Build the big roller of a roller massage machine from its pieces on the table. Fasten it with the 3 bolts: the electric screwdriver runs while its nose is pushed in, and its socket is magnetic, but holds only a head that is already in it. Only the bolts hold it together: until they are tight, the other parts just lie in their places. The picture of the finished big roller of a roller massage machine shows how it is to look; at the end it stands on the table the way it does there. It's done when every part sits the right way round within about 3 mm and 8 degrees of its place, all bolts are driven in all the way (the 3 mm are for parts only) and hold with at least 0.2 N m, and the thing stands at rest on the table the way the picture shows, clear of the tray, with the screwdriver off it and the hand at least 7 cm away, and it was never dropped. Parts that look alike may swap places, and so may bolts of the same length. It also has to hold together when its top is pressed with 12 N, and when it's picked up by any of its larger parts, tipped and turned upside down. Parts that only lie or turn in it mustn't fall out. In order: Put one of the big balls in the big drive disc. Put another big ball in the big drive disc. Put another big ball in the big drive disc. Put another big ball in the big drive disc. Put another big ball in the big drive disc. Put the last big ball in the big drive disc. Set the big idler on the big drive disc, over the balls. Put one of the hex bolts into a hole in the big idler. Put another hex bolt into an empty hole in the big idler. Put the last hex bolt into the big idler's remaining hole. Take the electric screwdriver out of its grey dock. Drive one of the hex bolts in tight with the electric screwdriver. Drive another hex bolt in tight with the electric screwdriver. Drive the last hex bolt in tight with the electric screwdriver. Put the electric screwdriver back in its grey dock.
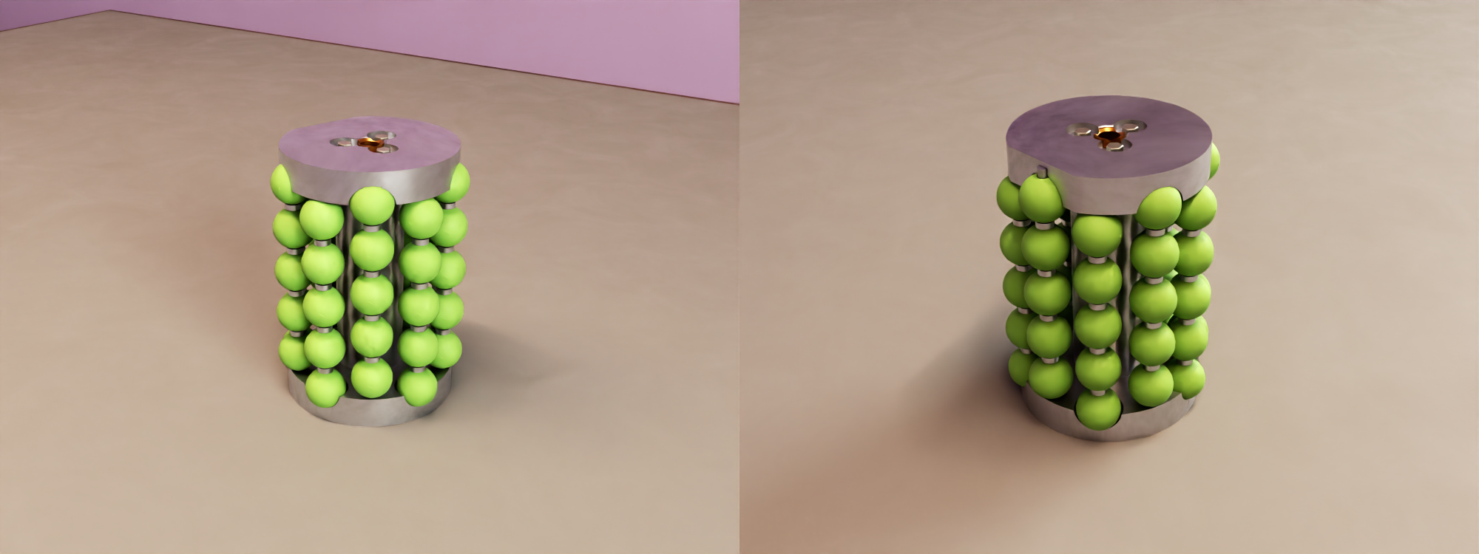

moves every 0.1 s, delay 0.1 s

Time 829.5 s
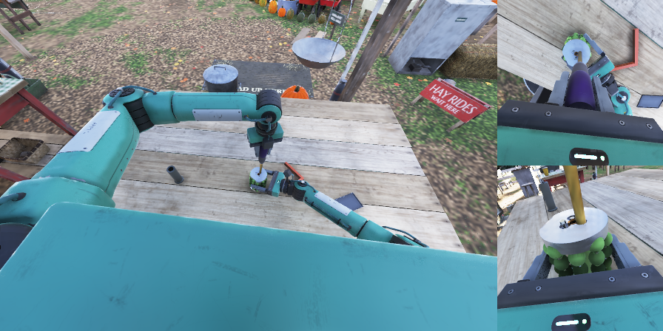C558 R505681343409518538539500592083e611637256 L511631343500600501597500524034e419577339

hold
hold
L499503498
hold
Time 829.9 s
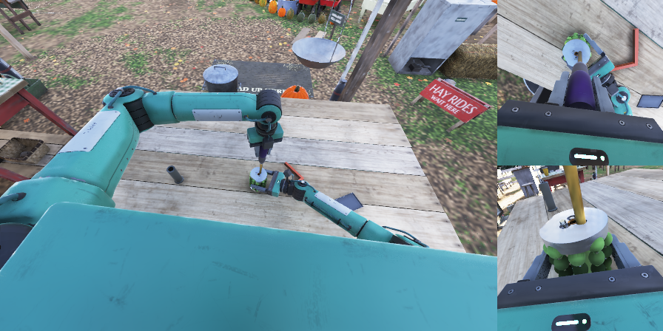C558 R505681343409518538539500592083e611637256 L511631343500600501597500524034e419577339

hold
hold
hold
L499503499
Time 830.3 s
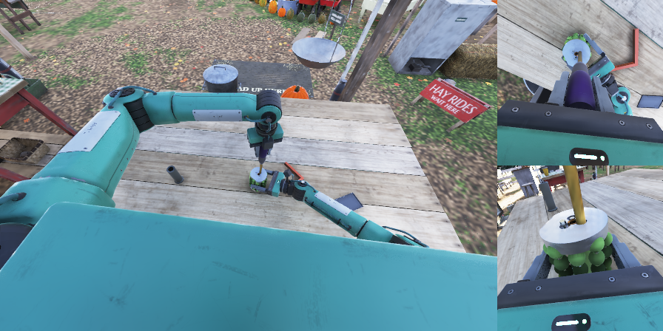C558 R505681343409518538539500592083e611637256 L511632343500600501597500524034e419577339

hold
hold
hold
hold
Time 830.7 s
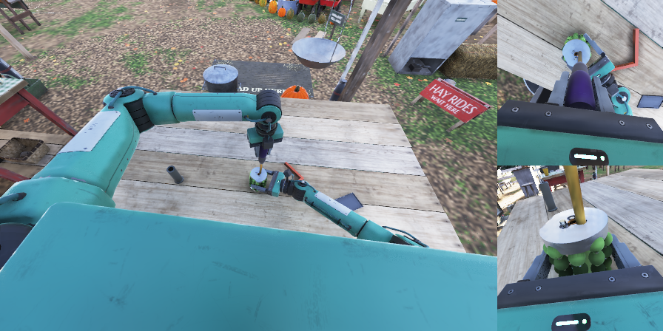C558 R505681343409518538539500592083e611637255 L511632343500600500597500524034e419577339

hold
hold
hold
hold
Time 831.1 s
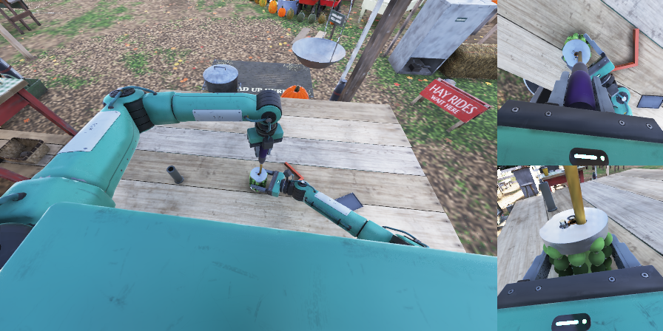C558 R505681343409518538539500592083e611637255 L511632343500600500597500524034e419577339

Le500492501
hold
L498501498
L498499498
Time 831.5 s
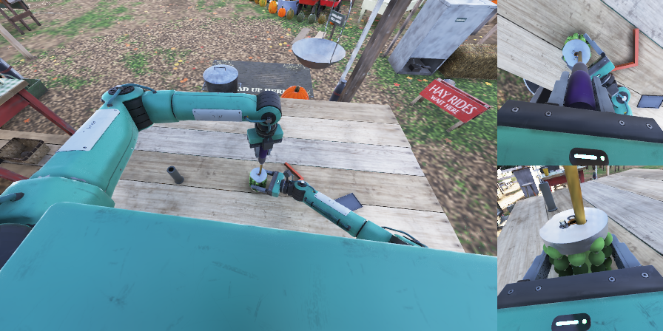C558 R505682343409518538539500592083e611638255 L511633343500600500597500524034e418576339

L498494498
L499490499
L498487497
L497488493
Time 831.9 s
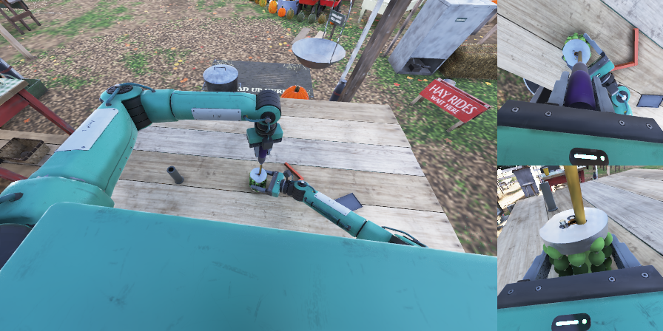C559 R505681343409518538538500592083e611638255 L511630343500600500597500524034e418574339

L496493489
L496496488
L496498490
hold
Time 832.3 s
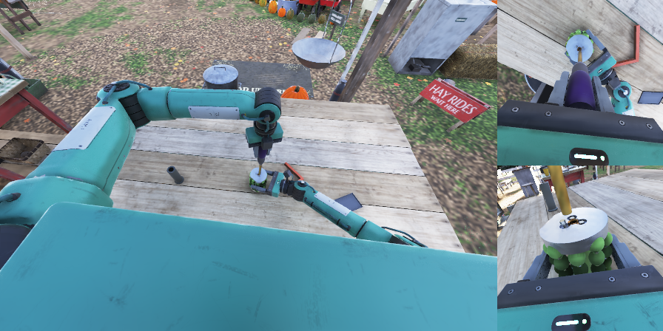C559 R505682343409518538538500592083e611638255 L510628339500600500597500524034e417574339

L499499497
hold
hold
hold
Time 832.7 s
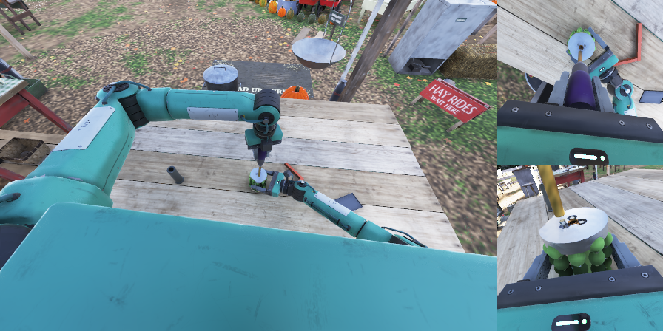C559 R505682343409518538538500592083e611638255 L510628338500600500597500524034e417574339

hold
hold
hold
hold
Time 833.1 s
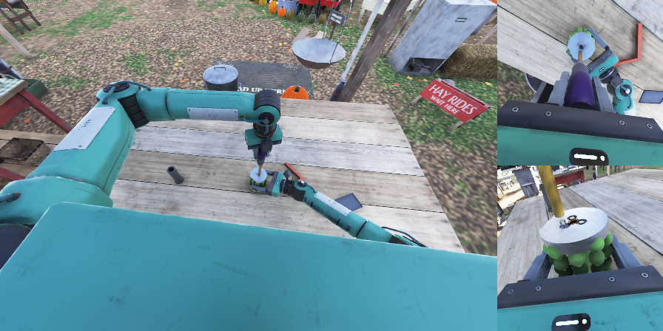C559 R505682343409518538538500592083e611638255 L510628338500600500597500524034e417574339

hold
hold
hold
hold
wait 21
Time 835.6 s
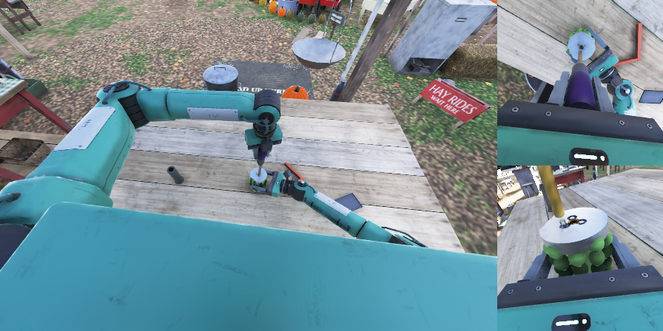C559 R505682343409518538538500592083e611638255 L510628338500600500597500524034e417574339

hold
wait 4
L499499499
L499500499
L499502499
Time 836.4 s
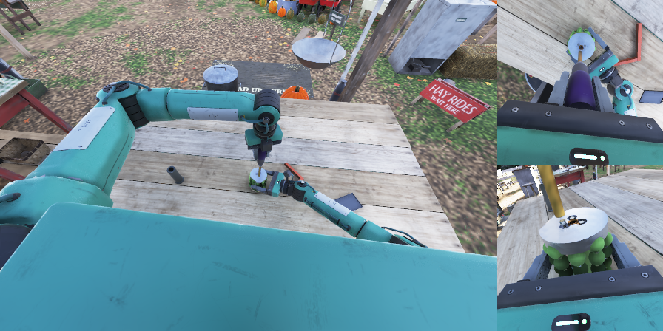C559 R505682343409518538538500592083e611638255 L510629338500600500597500524034e417574339

L500502499
L500502499
L499502499
L499503499
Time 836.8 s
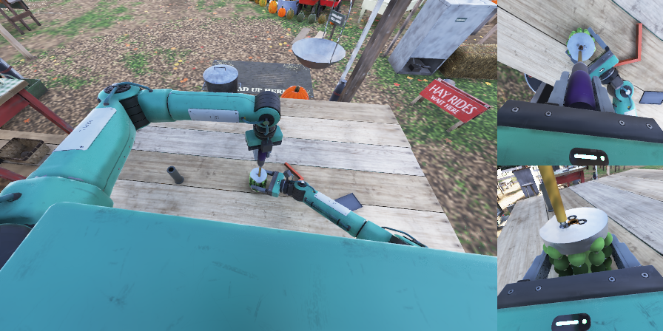C559 R505682343409518538538500592083e611638255 L510630338500600500597500524034e417575339

L499502499
hold
L499502498
L499503499
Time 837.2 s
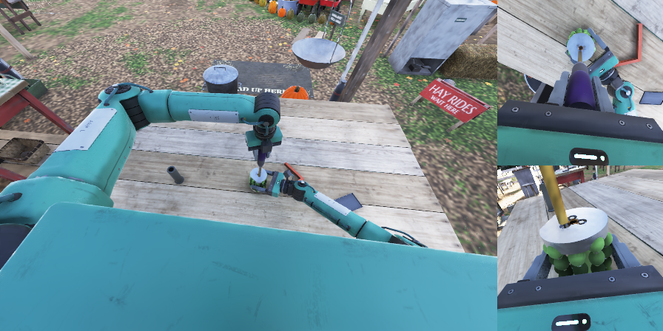C558 R505682343409518538538500592083e611638255 L510631338500600501597500524034e417575339

hold
hold
L498502498
L498503498
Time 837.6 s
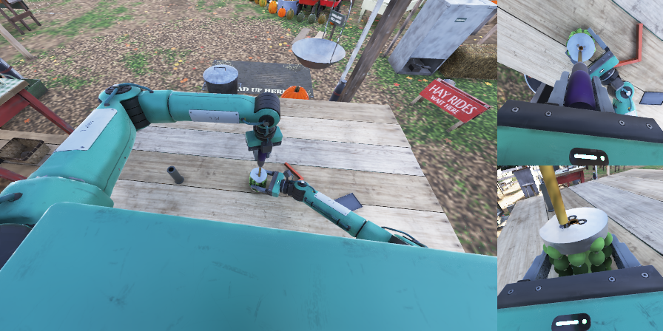C558 R505682343409517538538500592083e611638255 L510631338500600500597500524034e417575339

hold
hold
hold
L499503499
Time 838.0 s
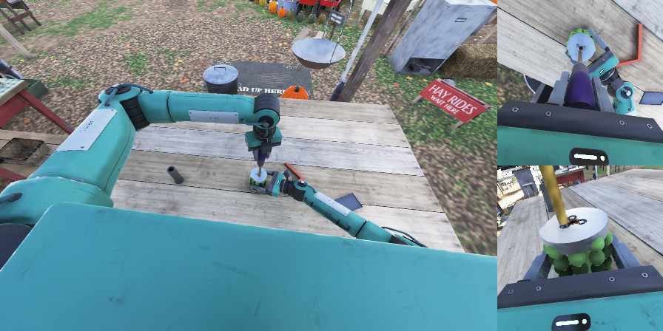C558 R505682343409518538538500592083e611638255 L510631338500600501597500524034e417575339

hold
hold
L498503498
hold
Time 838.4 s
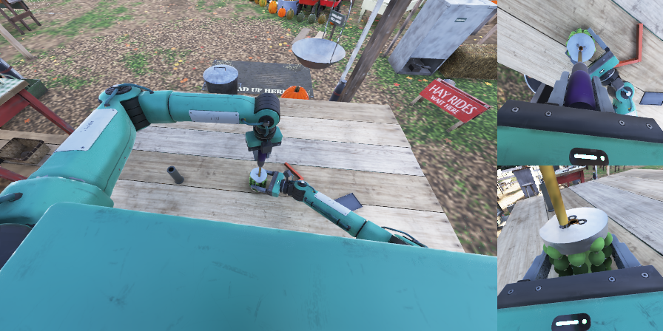C558 R505682343409518538538500592083e611638255 L510631339500600500597500524034e417575339

hold
hold
hold
L499503498
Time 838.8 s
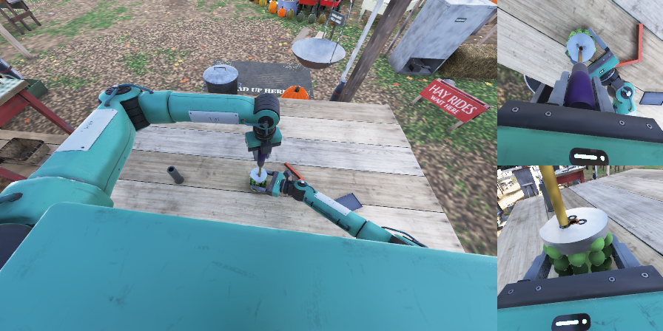C558 R505682343409518538538500592083e611638255 L510631338500600501597500524034e417575339

hold
hold
L498503499
hold
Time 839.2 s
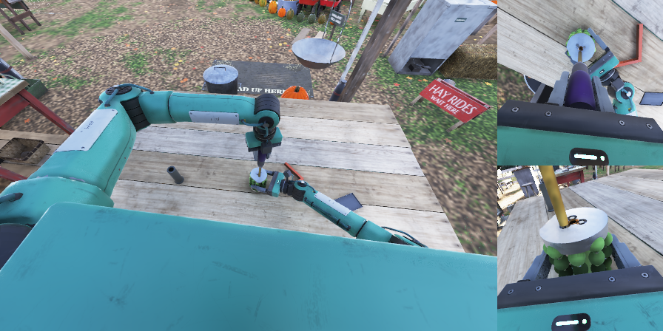C558 R505682343409518538539500592083e611638255 L510632338500600501597500524034e417576339

hold
hold
L499503498
hold
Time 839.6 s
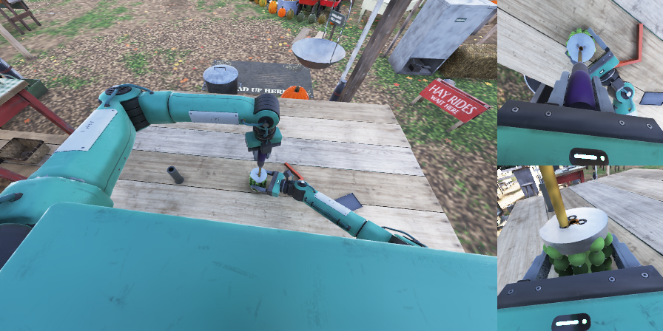C558 R505682343409518538538500592083e611638255 L510632339500600501597500524034e417576339

hold
hold
hold
L498503499
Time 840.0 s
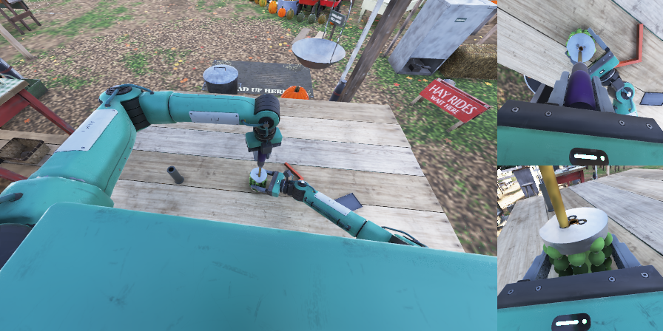C558 R505682343409518538538500592083e611638255 L510632338500600501597500524034e417576339

hold
hold
L499503498
hold
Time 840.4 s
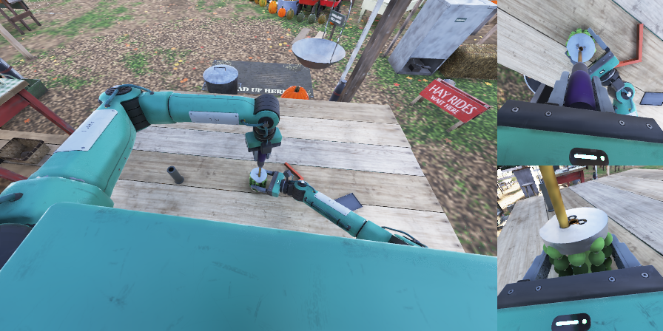C558 R505682343409518538538500592083e611638255 L510632339500600500597500524034e417576339

hold
hold
L498503499
hold
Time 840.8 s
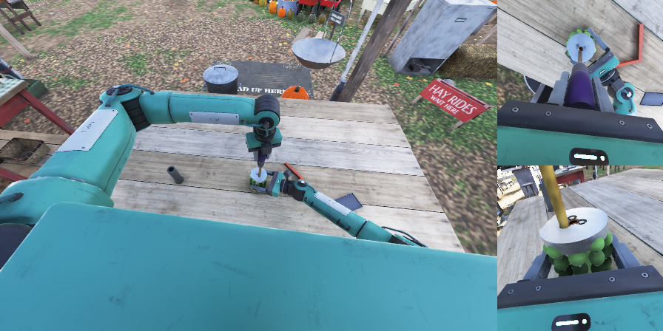C558 R505682343409518538538500592083e611638255 L510632338500600501597500524034e417576339

hold
L499503498
hold
hold
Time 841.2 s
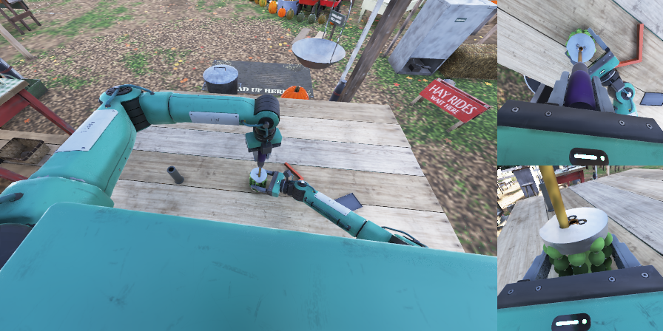C558 R505682343409518538538500592083e611638255 L510632338500600501597500524034e417576339

hold
L498503499
hold
hold
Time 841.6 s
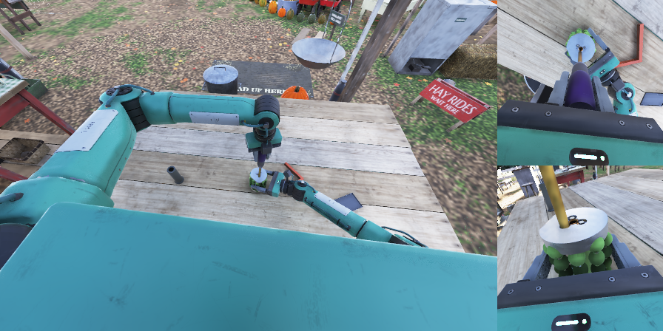C558 R505682343409518538538500592083e611638255 L510633339500600500597500524034e417576339

hold
L499503498
hold
hold
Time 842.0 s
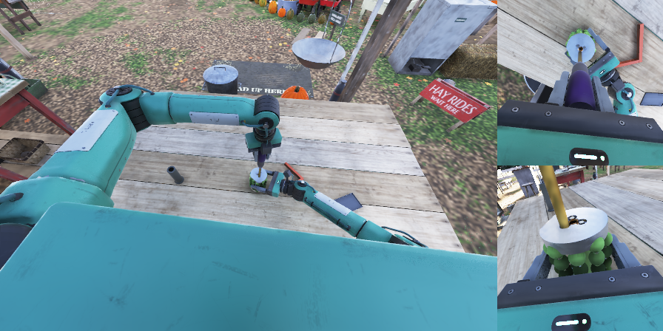C558 R505682343409518538538500592083e611638255 L510633338500600501597500524034e417576339

hold
hold
hold
hold
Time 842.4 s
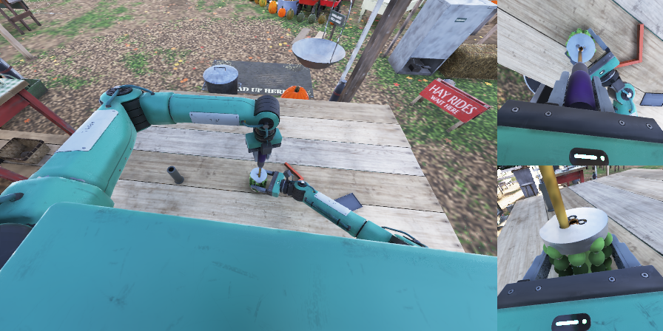C558 R505682343409518538538500592083e611638255 L510633338500600501597500524034e417576339

hold
hold
hold
hold
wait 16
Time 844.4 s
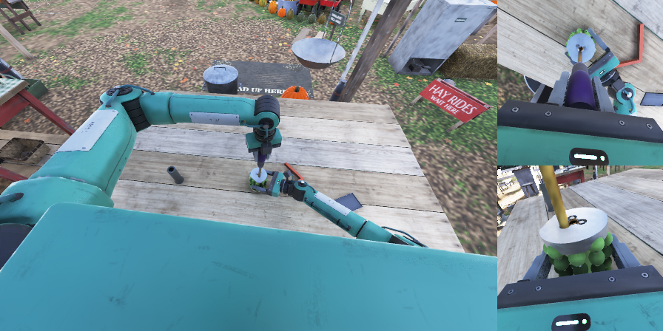C558 R505682343409518538538500592083e611638255 L510633338500600501597500524034e417576339

hold
hold
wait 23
L498500499
L498497499
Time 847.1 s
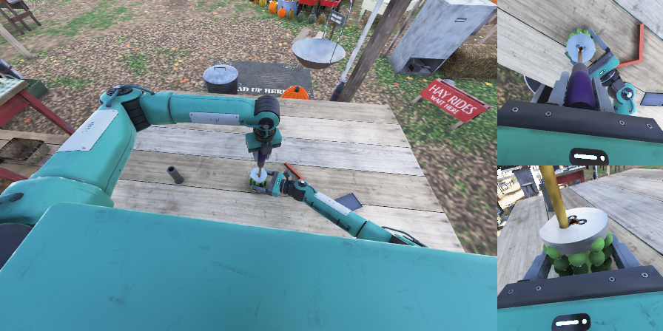C558 R505682343409518538538500592083e611638255 L510632338500600501597500524034e417576339

L498492499
L498488499
L498480499
L497475498
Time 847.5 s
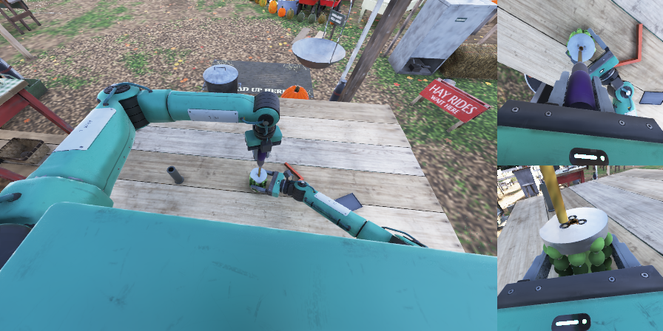C559 R505682343409518538538500592083e611638255 L510628338500600500597500524034e417574339

L487473500
R498499499500500500517 L471475501
L457483502
R498499499500500500514 L449491503
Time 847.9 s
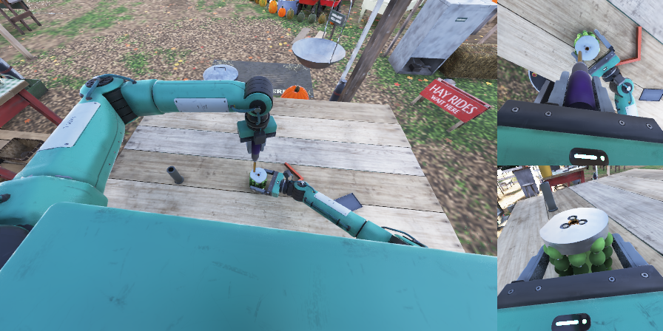C559 R505681343409517538538500592100e611638255 L499619339500600501597500524034e406569337

L447497504
L448499505
L448499505
L447499505
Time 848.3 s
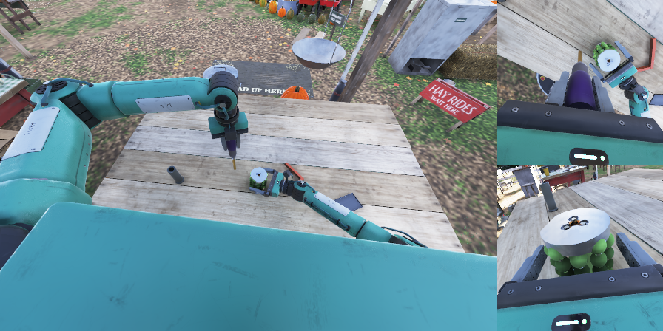C559 R505681343409518538538501592109e611638255 L477618341500600500597500524034e385567328

R503498498 L446499504
R507498496 L446499504
R515497493 L447498504
R524495490 L448498505
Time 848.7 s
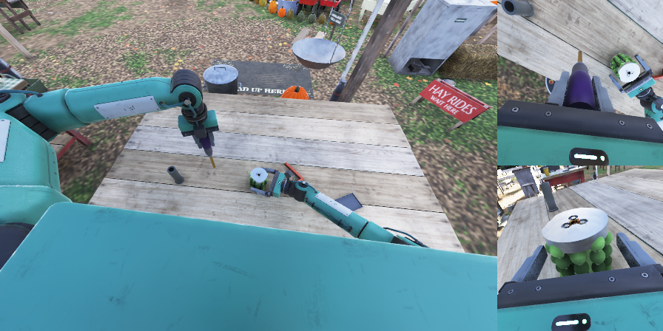C559 R508681341409518538538500592109e614637253 L455619344500600500597499524034e367566313

R533491487 L450498504e467491465
R539487484 L450498503
R542484482 L449496504
R543479482 L447496504
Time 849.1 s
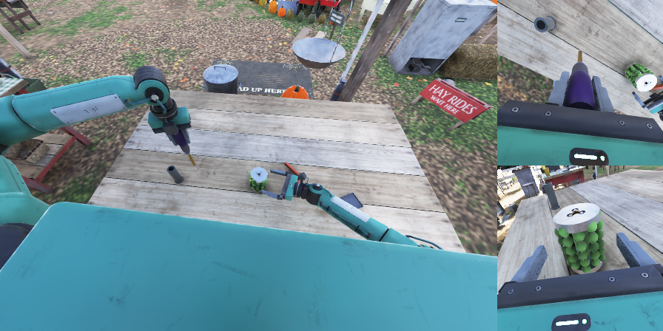C558 R524675336409518538538500592109e625630245 L433617346500600500597500524034e353562297

R538480483 L447497504
R531481486e522479485 L448498504
R522485490 L455504503
R515489494 L465513502
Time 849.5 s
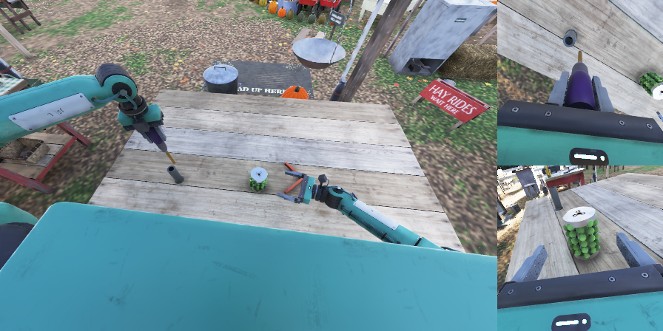C558 R537668330409518538538500592109e636622238 L412618348501600500597499524034e345560282

R508495497 L478517500
L491514500
L498508499
hold
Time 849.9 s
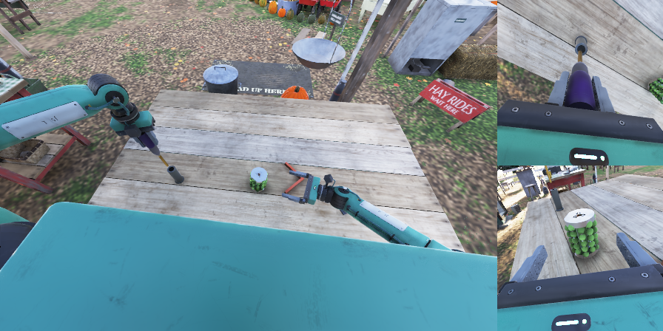C558 R539667330409518538538500592109e637621237 L406625348500600500597500524034e344561279

R500499498
hold
hold
L501498499
hold
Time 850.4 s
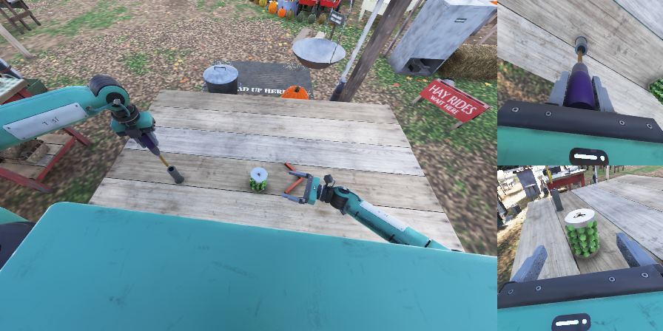C558 R539667329409518538538500592109e637621237 L406625348500600500597500524034e344561279

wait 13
L501499499
L501503499
L502508499
L502517499
